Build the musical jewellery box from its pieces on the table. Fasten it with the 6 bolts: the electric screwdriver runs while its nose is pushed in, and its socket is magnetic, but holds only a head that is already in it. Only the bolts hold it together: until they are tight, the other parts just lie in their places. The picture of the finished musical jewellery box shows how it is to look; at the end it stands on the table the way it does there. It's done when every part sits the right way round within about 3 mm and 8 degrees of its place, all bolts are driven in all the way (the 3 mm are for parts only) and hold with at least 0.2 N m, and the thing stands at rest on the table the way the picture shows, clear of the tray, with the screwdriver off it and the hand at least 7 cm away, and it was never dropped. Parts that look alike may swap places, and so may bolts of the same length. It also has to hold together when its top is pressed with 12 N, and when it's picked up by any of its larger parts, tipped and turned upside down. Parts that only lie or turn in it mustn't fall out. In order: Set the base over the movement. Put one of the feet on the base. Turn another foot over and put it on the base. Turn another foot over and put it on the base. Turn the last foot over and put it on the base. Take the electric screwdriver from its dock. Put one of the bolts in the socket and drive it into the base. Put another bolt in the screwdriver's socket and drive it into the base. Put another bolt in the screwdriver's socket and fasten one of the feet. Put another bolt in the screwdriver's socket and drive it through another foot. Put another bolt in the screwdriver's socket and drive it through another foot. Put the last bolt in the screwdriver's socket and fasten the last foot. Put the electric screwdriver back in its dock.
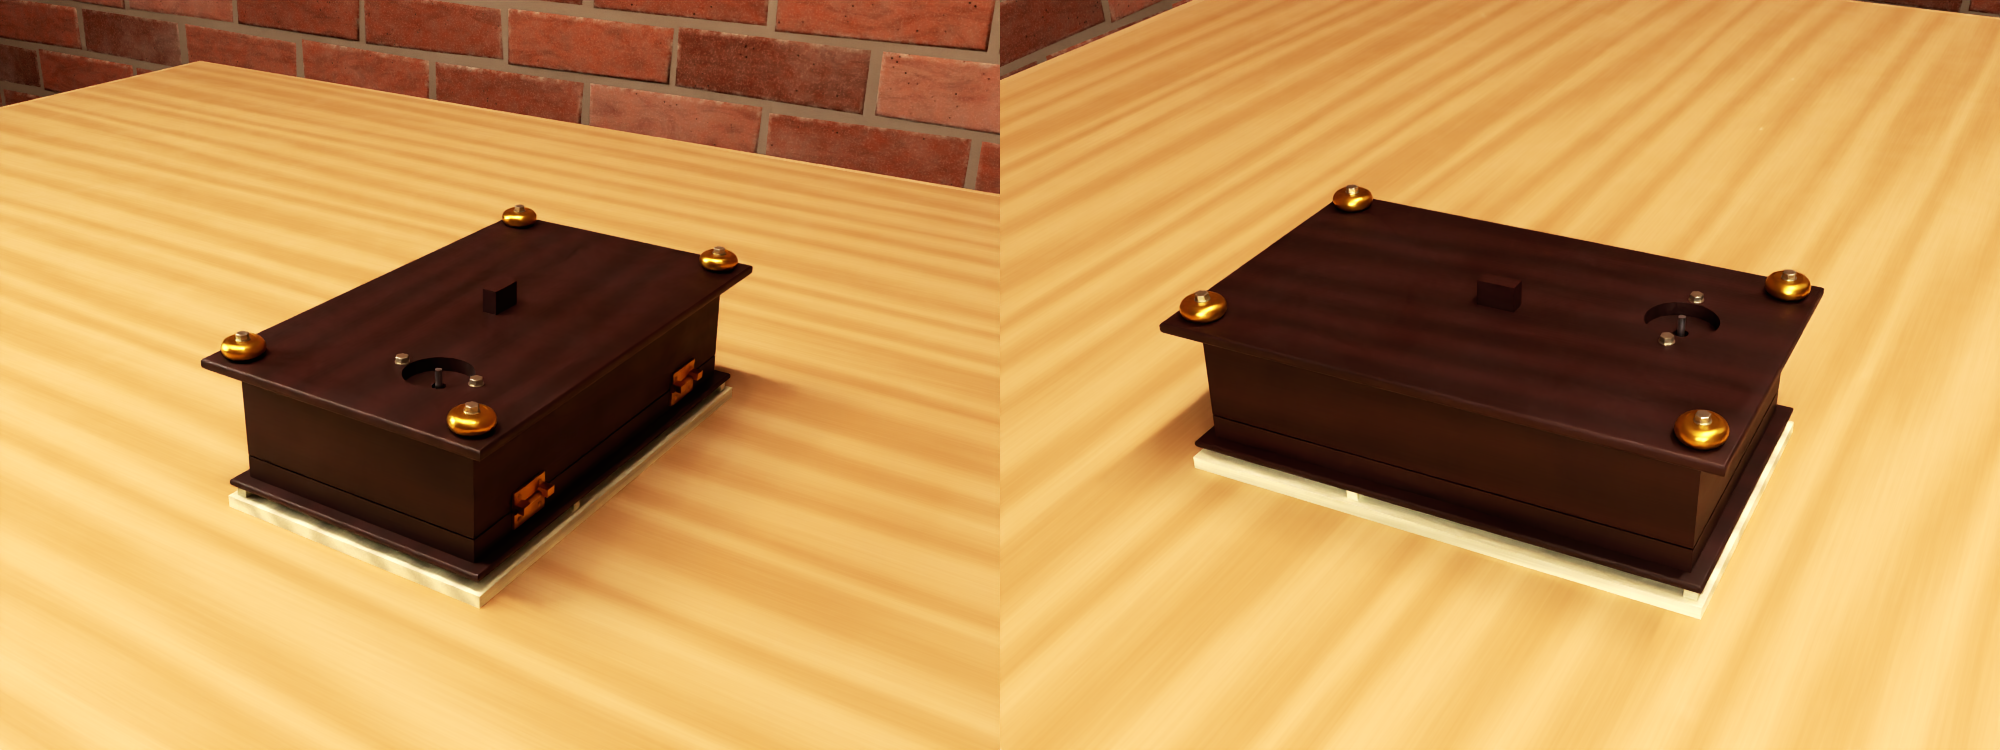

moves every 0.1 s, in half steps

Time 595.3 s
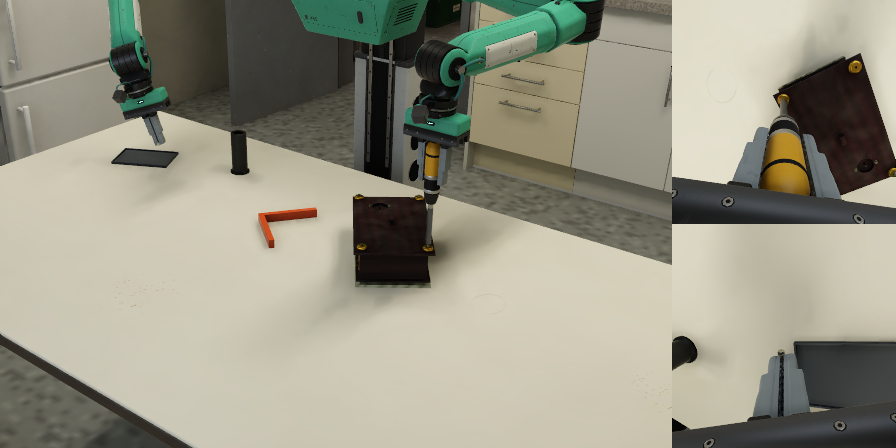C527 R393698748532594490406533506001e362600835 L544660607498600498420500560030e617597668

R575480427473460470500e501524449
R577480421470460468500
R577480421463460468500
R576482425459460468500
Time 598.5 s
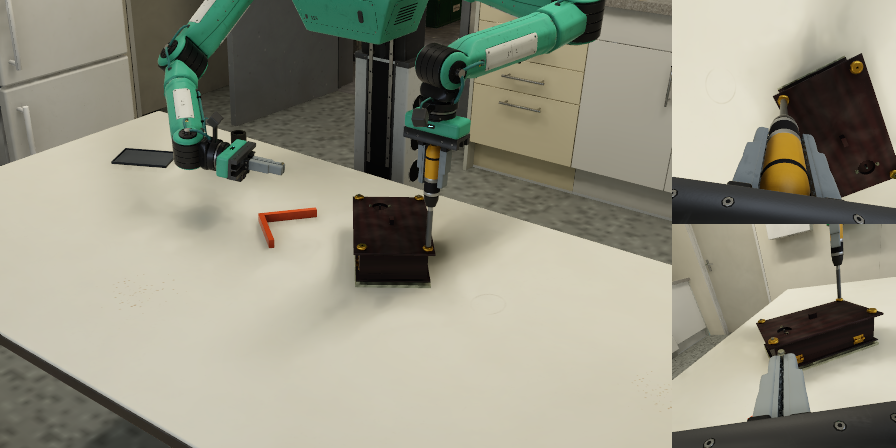C527 R472681669595509471471500404001e405653774 L544661607498600498420500560030e617596668

L501506503
hold
L501506503
L501508503
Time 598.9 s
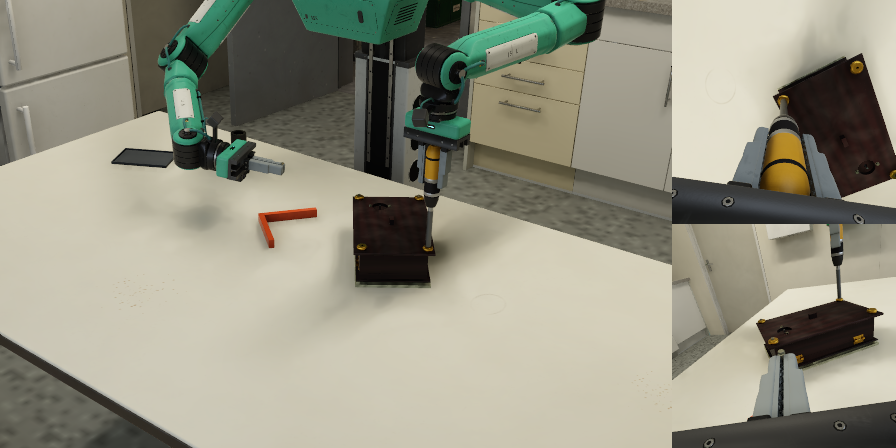C527 R472681669595509471471500404001e405653774 L544662607498600498420500560030e617597668

hold
hold
hold
hold
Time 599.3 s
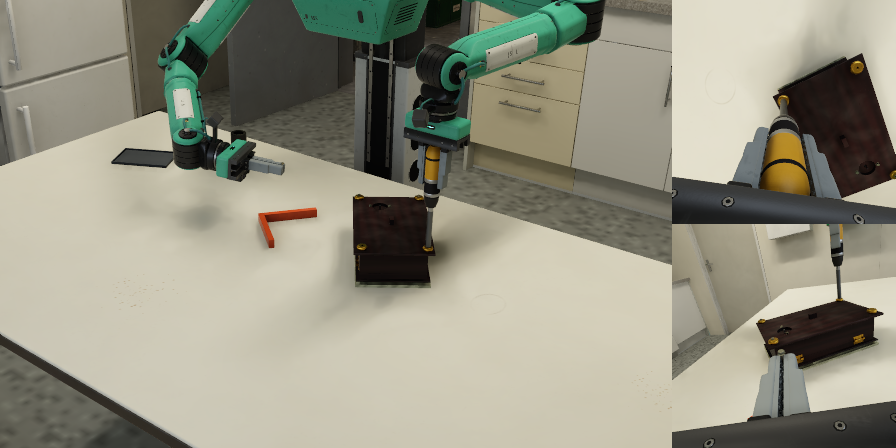C527 R472681669595509471471500404001e405653774 L544662607498600498420500560029e617597668

hold
hold
hold
hold
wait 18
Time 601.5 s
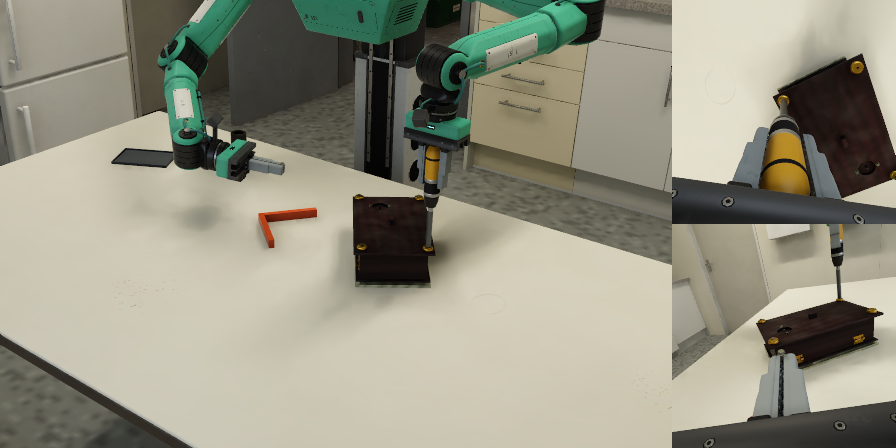C527 R472681669595509471471500404001e405653774 L544662607498600498420500560030e617597668

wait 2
L501502503
L498486504
L495470507
L488456514
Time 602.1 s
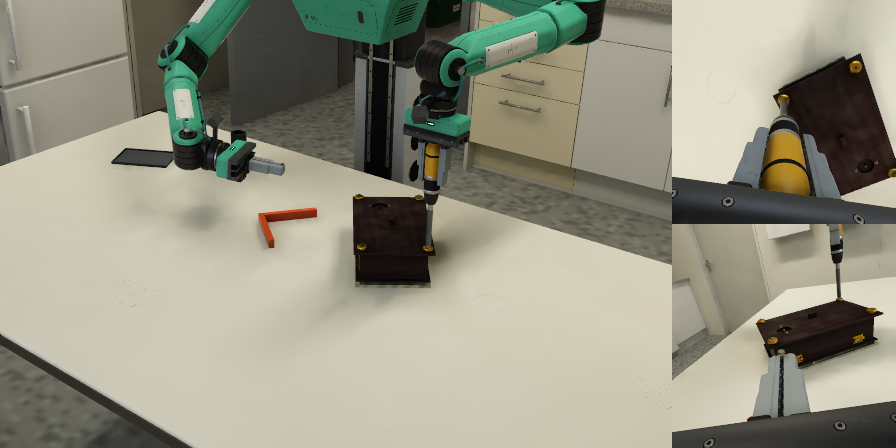C527 R472681669595509471471500404001e404653774 L544660607498600498420500561030e617596668

L473448528
L448448548
L428452561e472492480
Re502496494 L421462567
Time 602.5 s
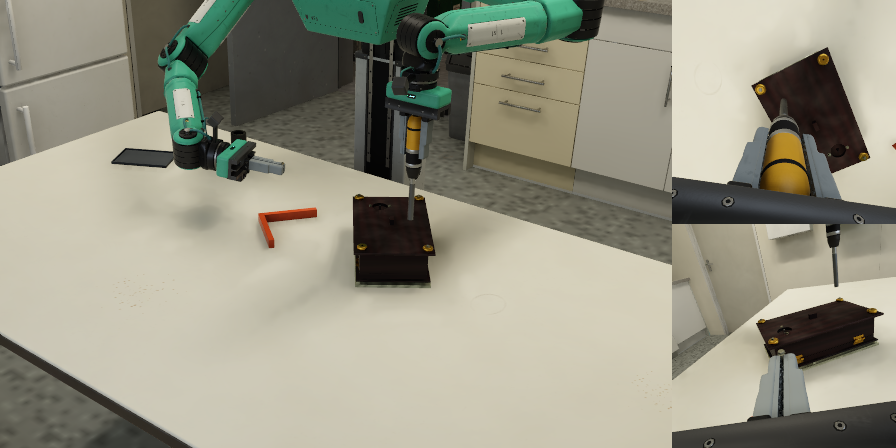C527 R472681669595509471471500404001e404653775 L534649617498600498420500561030e615594666

L420466569
L417468570
L416470569
L416472569
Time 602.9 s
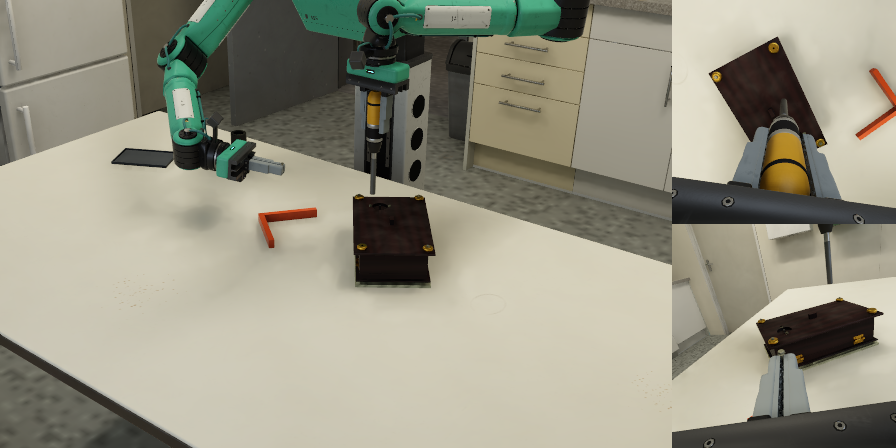C527 R472681669595509471471500404001e404652774 L516643631498600498420500560030e606593661

L417476570
L418480568
L418482568
L420482569
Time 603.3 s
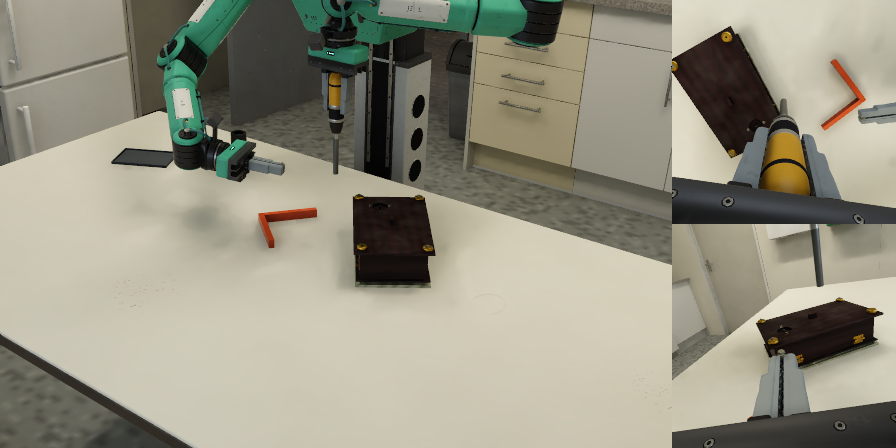C527 R472681669595509471471500404001e404652774 L498639646498600498420500560030e591594655

L423482568
L423486568e417496481
L421490567
L423496561
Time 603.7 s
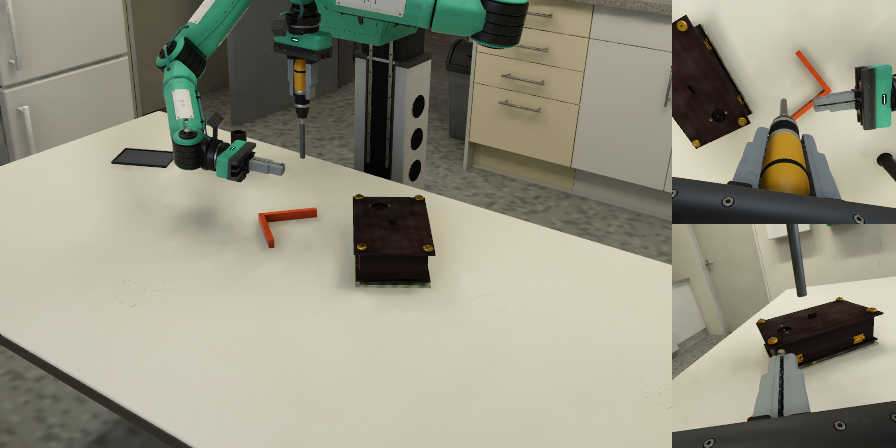C527 R472681669595509471471500404001e404653774 L481637660498600498420500560030e573594651

L435504553
L459518537
L482522518
L497514507
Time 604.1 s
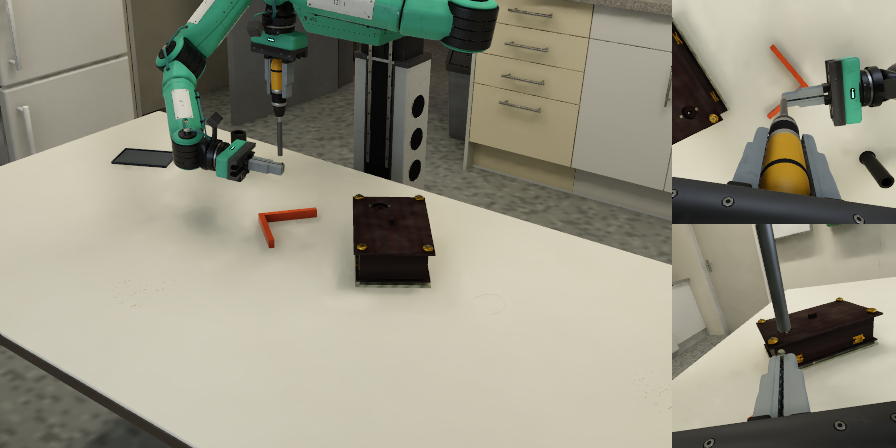C527 R472681669595509471471500404001e404653774 L471640668498600498420500560030e562597650

hold
hold
hold
hold
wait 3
